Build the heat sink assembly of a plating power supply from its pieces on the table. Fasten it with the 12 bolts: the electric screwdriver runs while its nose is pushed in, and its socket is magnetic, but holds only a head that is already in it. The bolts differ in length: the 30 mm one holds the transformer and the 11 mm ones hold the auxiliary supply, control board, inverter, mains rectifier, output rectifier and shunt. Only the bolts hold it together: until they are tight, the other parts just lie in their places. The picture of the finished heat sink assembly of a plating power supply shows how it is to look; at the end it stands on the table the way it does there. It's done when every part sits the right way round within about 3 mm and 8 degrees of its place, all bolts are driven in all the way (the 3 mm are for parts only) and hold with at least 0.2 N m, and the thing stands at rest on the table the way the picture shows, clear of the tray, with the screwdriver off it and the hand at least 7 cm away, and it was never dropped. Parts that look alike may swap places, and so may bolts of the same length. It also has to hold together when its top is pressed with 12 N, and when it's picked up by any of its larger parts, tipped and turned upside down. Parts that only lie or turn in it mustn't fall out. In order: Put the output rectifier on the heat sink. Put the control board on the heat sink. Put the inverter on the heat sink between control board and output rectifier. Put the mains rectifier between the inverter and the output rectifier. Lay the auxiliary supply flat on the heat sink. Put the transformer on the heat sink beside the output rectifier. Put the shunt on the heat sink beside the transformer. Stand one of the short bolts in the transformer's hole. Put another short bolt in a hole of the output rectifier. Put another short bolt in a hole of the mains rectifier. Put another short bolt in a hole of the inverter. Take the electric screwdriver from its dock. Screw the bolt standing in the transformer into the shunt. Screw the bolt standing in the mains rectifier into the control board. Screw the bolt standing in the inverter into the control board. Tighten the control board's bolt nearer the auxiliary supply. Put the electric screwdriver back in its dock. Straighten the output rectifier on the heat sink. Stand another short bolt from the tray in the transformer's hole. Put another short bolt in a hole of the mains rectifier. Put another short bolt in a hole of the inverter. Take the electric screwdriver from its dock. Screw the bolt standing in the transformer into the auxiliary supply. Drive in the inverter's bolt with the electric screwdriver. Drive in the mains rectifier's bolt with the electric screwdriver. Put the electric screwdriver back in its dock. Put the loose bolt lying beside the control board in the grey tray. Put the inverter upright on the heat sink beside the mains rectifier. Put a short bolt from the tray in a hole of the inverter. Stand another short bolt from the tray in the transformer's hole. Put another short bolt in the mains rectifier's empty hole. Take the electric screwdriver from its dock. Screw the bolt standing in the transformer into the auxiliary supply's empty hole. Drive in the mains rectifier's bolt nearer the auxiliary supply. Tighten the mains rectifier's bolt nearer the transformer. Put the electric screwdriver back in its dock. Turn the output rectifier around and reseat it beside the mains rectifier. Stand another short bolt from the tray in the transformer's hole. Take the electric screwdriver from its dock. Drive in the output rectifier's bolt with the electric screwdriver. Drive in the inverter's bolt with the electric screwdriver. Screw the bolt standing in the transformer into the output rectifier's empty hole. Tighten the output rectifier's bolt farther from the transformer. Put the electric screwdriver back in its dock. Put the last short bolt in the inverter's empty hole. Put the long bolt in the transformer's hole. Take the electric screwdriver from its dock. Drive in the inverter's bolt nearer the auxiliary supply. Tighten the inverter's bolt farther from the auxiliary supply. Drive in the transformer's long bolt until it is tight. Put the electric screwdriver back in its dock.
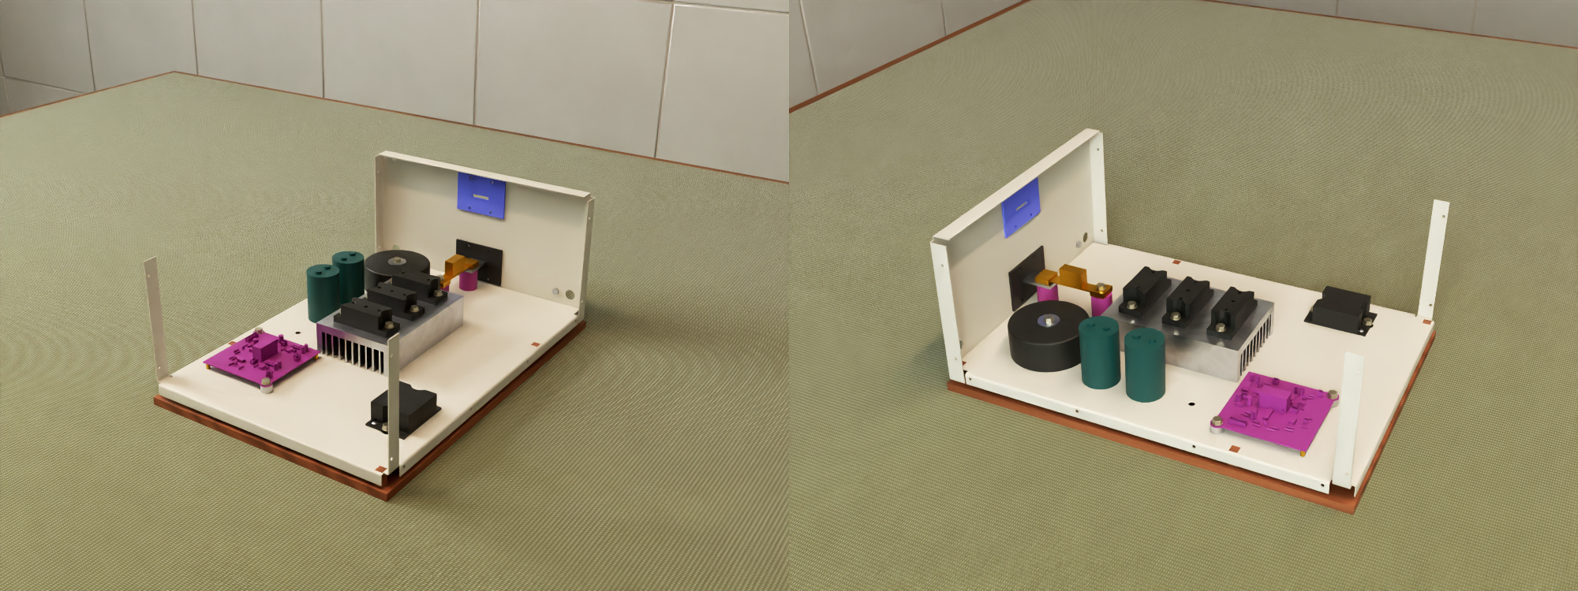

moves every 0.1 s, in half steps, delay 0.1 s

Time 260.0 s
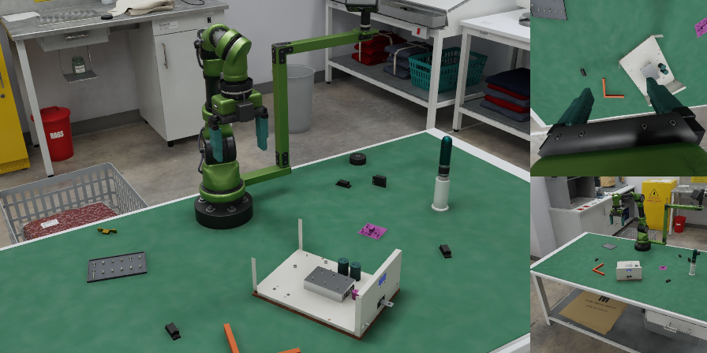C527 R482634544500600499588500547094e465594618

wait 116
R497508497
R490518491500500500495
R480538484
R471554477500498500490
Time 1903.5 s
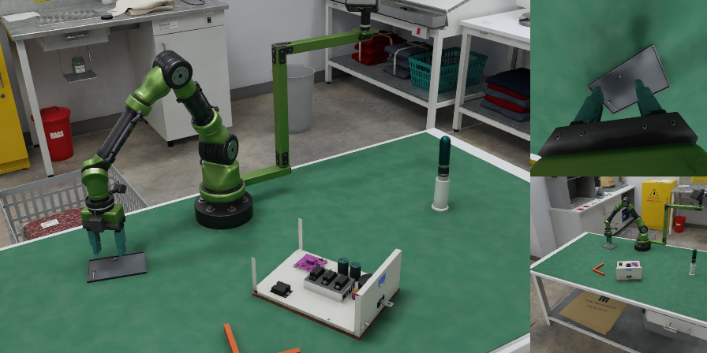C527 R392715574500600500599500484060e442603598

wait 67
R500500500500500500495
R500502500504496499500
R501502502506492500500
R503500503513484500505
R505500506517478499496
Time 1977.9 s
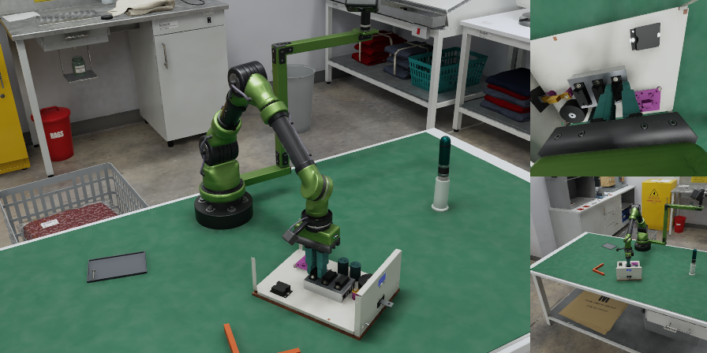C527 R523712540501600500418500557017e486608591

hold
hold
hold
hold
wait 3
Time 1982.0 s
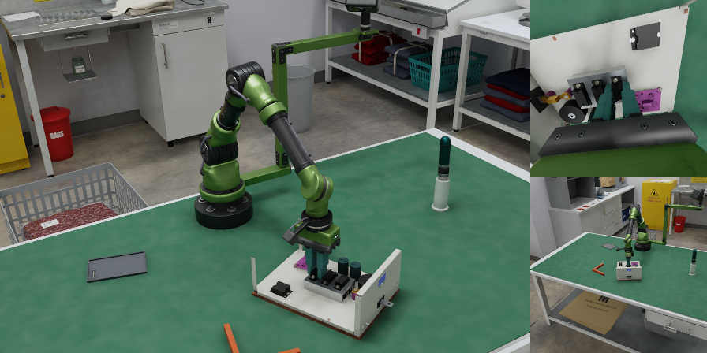C527 R523712540500600500418500557017e485609591

hold
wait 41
R500504500500502500500
hold
R500504500500502500500
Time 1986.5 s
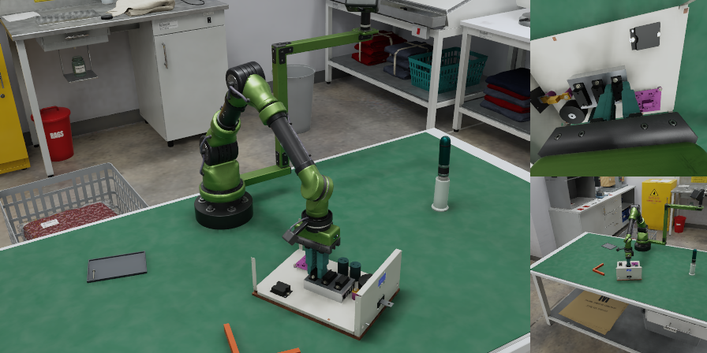C527 R523712540500600500418500558017e485609591

hold
hold
hold
hold
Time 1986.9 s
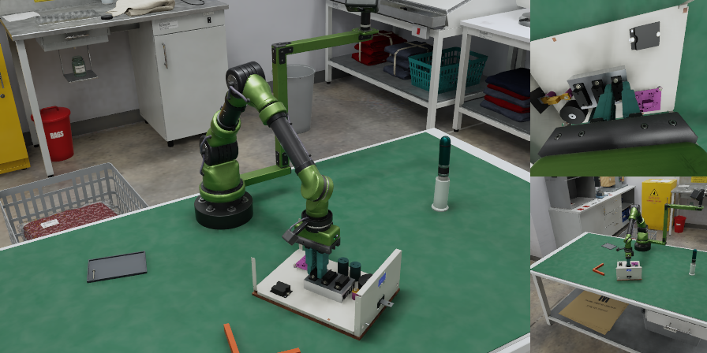C527 R523712540500600500419500558017e485609591

hold
hold
hold
hold
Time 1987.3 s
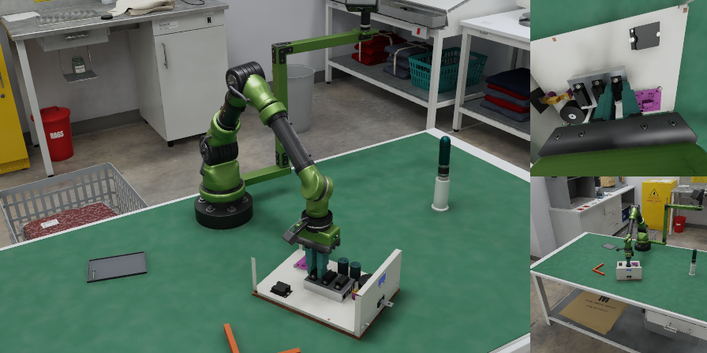C527 R523712540500600500419500558017e485609591

hold
hold
hold
hold
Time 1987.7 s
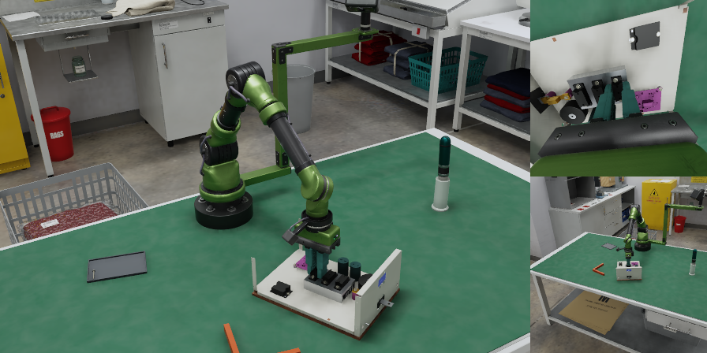C527 R523712540500600500419500558017e485609591

hold
hold
hold
hold
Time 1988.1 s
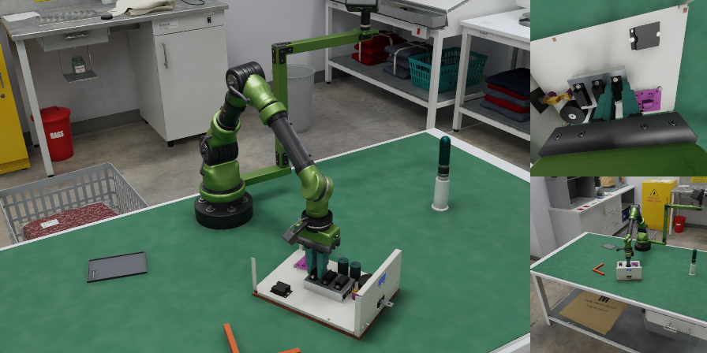C527 R523712540500600500419500558017e485609591

hold
hold
hold
hold
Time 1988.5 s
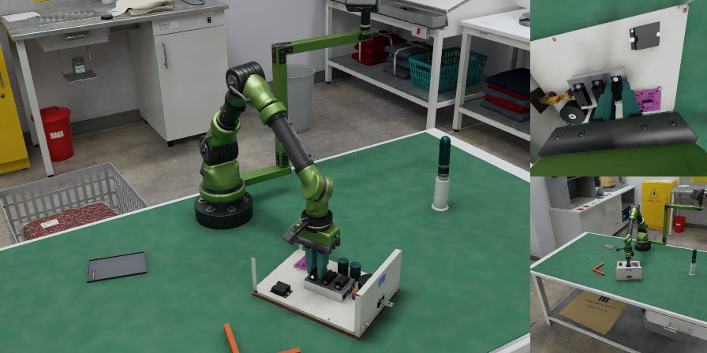C527 R523712540500600500419500558017e485609591

hold
hold
hold
hold
